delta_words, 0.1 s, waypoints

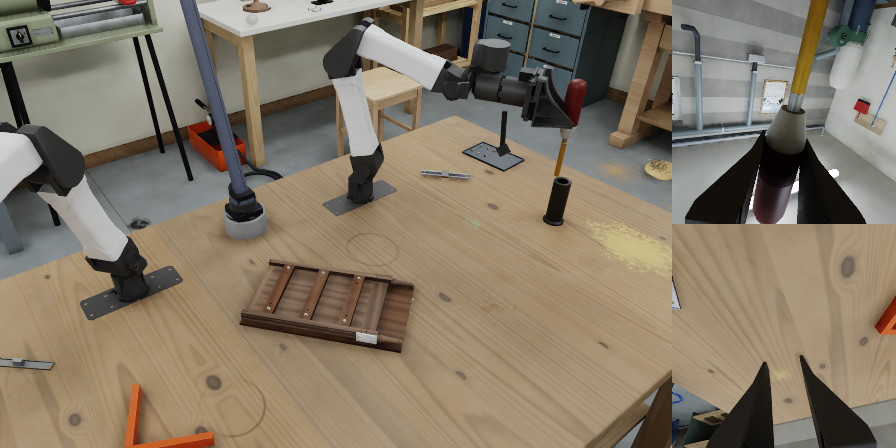R -513 667 502, 20 93 -30, 88 -3 48, 30. L 468 501 1067, 91 2 -42, 42 -2 91, 35. Camera 782, -1 58 82, 100 2 0

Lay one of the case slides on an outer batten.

R left 44 down 10 away 8 tipaway 2 cw 8 tipleft 1 L right 25 down 4 away 29 ccw 7 close 5
